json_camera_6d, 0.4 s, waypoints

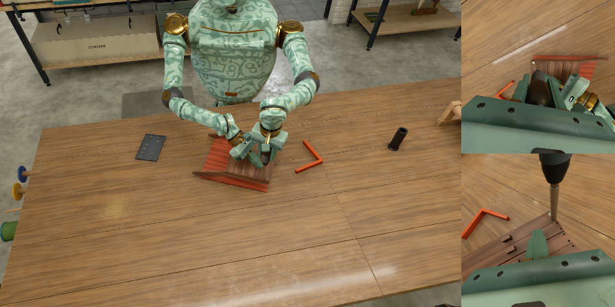R 112 43 1238, 65 73 23, -53 65 -55, 0. L 125 6 1111, 0 64 77, -89 -35 29, 34. Base. Camera 1068, 0 -64 -77
{"right": {"position": [0.112, 0.043, 1.238], "rotation": [0.544, -0.235, -0.805, -0.532, 0.645, -0.548], "gripper": 0.000}, "left": {"position": [0.125, 0.006, 1.111], "rotation": [-0.457, 0.680, -0.573, -0.889, -0.353, 0.291], "gripper": 0.034}, "base": [0.000, 0.000, 0.000]}

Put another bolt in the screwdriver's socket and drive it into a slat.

{"right": {"position": [0.112, 0.044, 1.238], "rotation": [0.547, -0.238, -0.802, -0.525, 0.648, -0.551], "gripper": 0.000}, "left": {"position": [0.125, 0.010, 1.115], "rotation": [-0.457, 0.680, -0.573, -0.890, -0.352, 0.291], "gripper": 0.000}, "base": [0.000, 0.000, -0.001]}
